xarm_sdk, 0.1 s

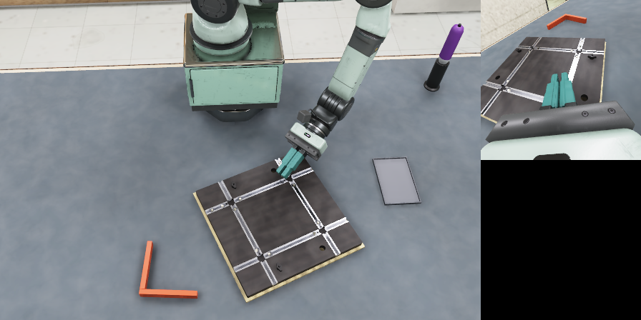R 324 115 69, 64 -64 -43, -70 -71 0, 6. Camera 1001 -31 1071, -58 3 -81, 5 100 0
arm.set_servo_cartesian([323.7, 115.1, 68.8, 179.4, -64.8, -44.1])
arm.set_gripper_position(50)

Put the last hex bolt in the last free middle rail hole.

arm.set_servo_cartesian([322.6, 114.3, 53.5, 179.4, -66.8, -44.6])
arm.set_gripper_position(59)
